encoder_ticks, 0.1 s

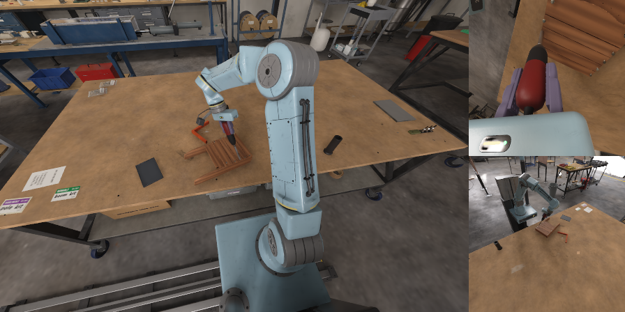R joints 3 33 29 93 -48 98 48, 506 111 212, -34 -21 -92, 66 65 -39, 30. Torso joints 456. Base. Camera 14 170 676, 60 -12 -79, -20 -98 0
2078,2428,2373,3104,1500,3163,2596,30,456,0,0,2048

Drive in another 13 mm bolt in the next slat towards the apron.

2112,2376,2389,3130,1539,3135,2578,0,457,0,0,2048
